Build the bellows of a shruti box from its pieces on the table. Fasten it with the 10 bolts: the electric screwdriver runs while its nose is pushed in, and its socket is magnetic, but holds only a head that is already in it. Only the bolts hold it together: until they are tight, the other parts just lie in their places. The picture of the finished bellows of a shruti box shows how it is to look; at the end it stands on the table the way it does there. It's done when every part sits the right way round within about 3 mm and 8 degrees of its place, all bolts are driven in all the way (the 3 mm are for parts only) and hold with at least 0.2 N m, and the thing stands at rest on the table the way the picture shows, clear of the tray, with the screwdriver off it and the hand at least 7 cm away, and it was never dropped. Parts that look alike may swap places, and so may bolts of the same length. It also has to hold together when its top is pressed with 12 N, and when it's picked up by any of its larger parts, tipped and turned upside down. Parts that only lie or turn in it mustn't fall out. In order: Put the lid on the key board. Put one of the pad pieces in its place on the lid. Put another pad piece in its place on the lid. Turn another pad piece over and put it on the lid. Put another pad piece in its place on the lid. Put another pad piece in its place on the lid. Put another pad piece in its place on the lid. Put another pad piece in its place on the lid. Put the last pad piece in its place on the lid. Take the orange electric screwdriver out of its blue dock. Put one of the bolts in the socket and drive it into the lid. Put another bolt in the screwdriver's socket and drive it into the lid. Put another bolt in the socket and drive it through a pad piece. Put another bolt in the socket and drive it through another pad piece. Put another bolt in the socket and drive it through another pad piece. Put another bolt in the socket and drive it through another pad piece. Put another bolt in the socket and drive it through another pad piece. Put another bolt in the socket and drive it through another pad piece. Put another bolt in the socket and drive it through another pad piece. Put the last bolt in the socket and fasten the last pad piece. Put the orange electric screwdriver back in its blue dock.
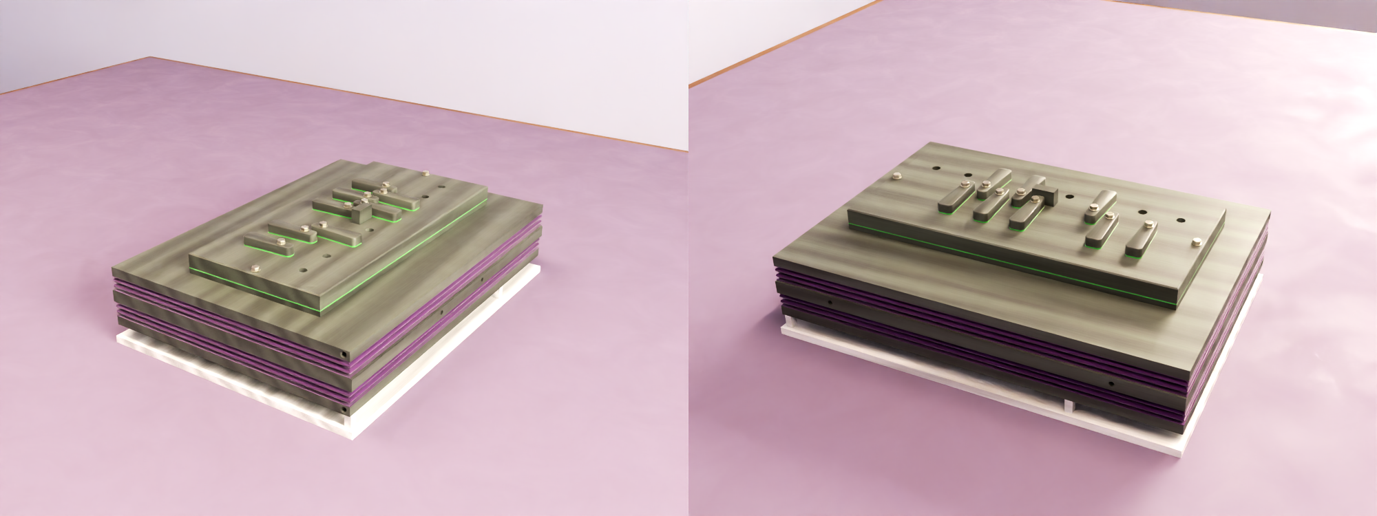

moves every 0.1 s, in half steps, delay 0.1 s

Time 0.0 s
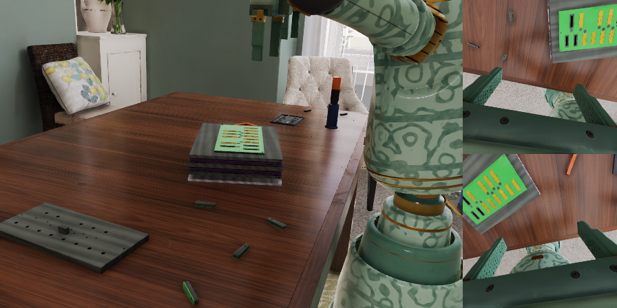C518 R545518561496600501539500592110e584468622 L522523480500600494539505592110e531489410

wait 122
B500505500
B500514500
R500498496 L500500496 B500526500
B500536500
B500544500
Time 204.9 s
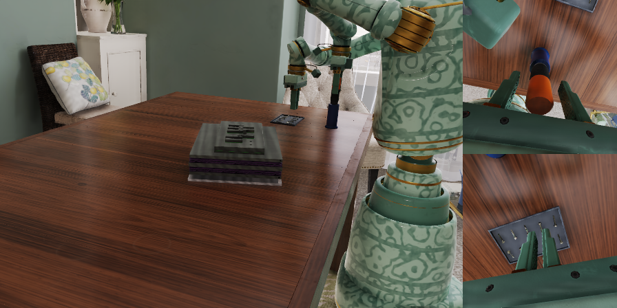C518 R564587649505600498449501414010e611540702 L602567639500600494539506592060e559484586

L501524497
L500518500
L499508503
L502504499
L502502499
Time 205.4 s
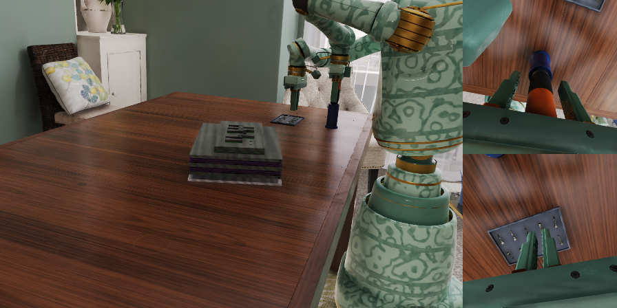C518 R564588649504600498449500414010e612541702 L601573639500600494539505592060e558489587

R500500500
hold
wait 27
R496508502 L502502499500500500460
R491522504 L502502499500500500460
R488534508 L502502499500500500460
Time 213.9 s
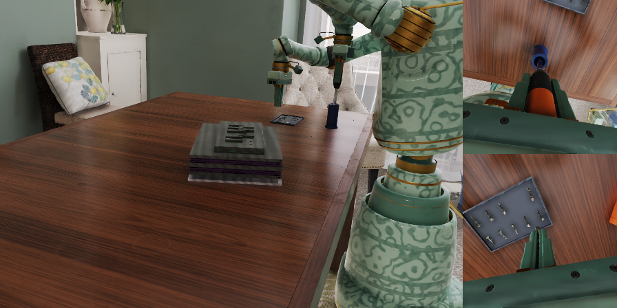C518 R543583652500599486438489422002e605539695 L602552639500600494539505592030e561473580

R397454501477526508500 L445438475
R396454494471530509500 L414462460
R398458483465534509500 L398478454
R399464471458540508500 L393486454e460520421
R409470460451544504500 L396488455498500501500
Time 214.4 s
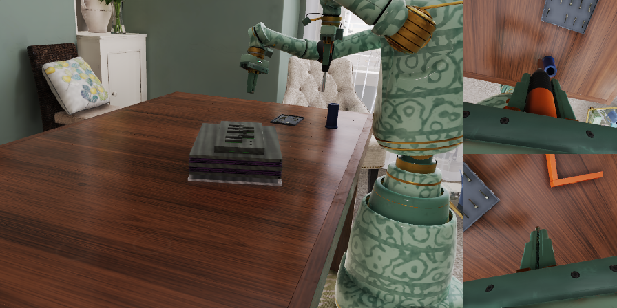C518 R519573650490593465424470442002e596533685 L586540632501600495539505592030e555470566

R419478451448544502500 L400488453
R431484445446542498500 L402488452
R440488441446540496500 L403488450
R452492443447534493500 L404488453
R467496447450528492500 L410488457
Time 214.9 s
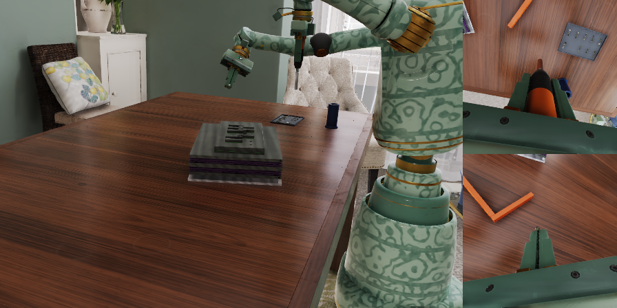C518 R498568635470566431410456497002e588524666 L557537619501600494539505592030e547476544

R483498464468518493500 L425490466
R496500486488508497500 L459494481
L487498495
hold
hold
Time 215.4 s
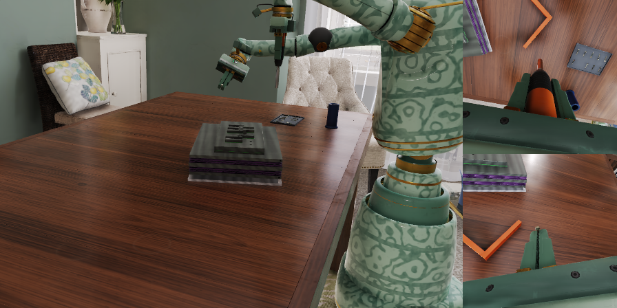C518 R495567629465554423409461515002e587522662 L544535613501600494539505592030e546478539

hold
hold
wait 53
R501498497497502499500e506522513 L496496500
R510500493490504498500 L482496499
R522502486485506496500 L468496501
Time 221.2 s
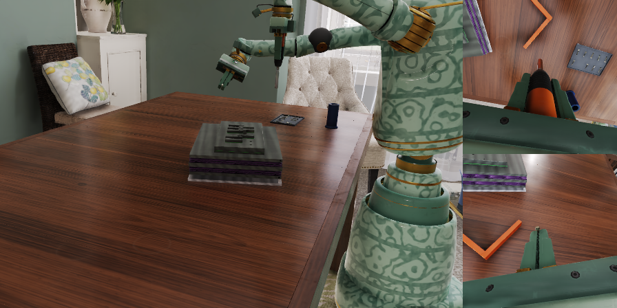C518 R495567628464553423409462516002e588527665 L543535613500600494539505592030e546478540

R540506473473510495500 L446496502
R556506459461514491500 L428492502
R567512454452516487500 L429494499
R569512453446514483500 L445496499
R562512459450510486500 L462498499
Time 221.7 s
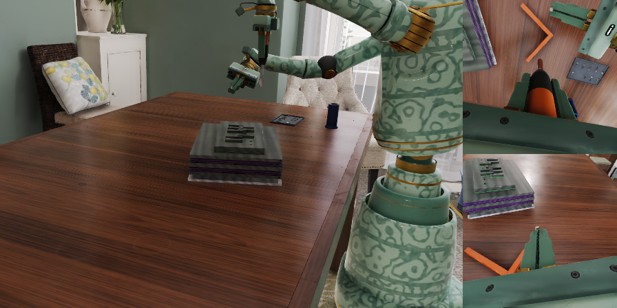C518 R508570619458532415409478536002e605556674 L528535614501600494539505592030e545482542

R553510467457506489500 L477498502
R539508476469504490500 L486500502
R529506482479502492500 L489498500
R521504488485502496500 L494496501
R516502493490502498500
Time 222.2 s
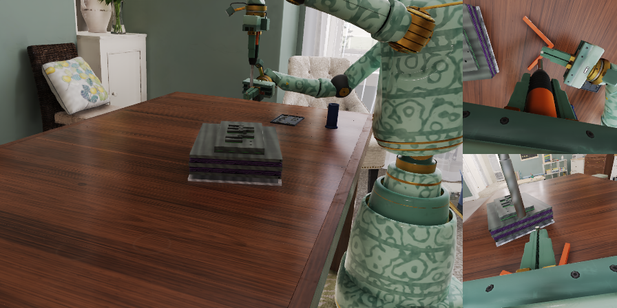C518 R518572612456510411410498544002e614566671 L522535614501600494539505592030e545483544

R511500495493500499500
R507502497495500498500
R503500497 L502498499
hold
hold
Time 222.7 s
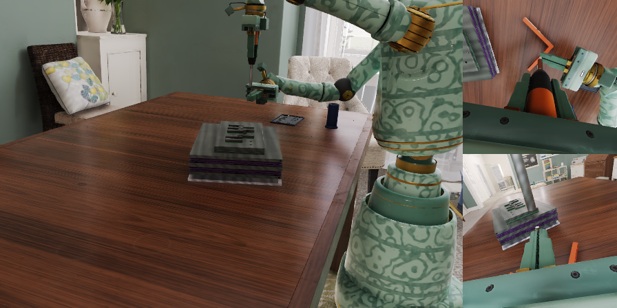C518 R521572610455506411411502545002e617568670 L522535614500600494539505592030e545483544

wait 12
R502494499
R499486498
R499478498
R502474499
R503476501
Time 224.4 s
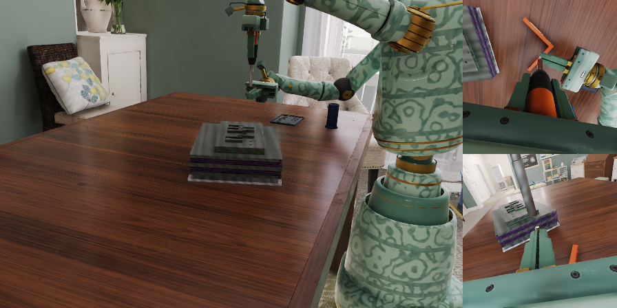C518 R520569610455506411411502545002e616568671 L522535614500600494539505592030e545483544

R503482501
R502486499e498500496
R502488499
R502488499
R502486499
